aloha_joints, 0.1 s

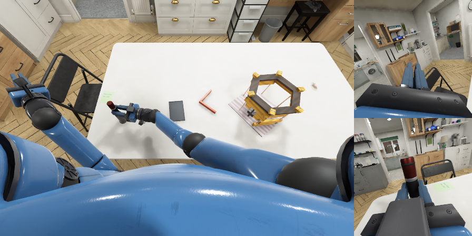R joints -43 30 37 119 -44 -126, 475 339 136, 16 99 2, 99 -16 0, 30. L joints 45 0 130 0 -35 150, 453 587 416, 71 70 8, 64 -58 -50, 8. Torso joints 681. Base. Head 0 64. Camera 92 0 826, 44 0 -90, 0 -100 0
[0.785, -0.001, 2.271, 0.003, -0.612, 2.614, 0.09, -0.750, 0.525, 0.641, 2.069, -0.769, -2.196, 0.31, 0.681, 0.000, 0.000, 0.000, 0.001, 1.119]

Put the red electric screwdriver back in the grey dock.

[0.785, -0.001, 2.270, 0.003, -0.612, 2.614, 0.10, -0.750, 0.527, 0.637, 2.071, -0.770, -2.199, 0.65, 0.681, 0.000, 0.000, 0.000, 0.004, 1.119]
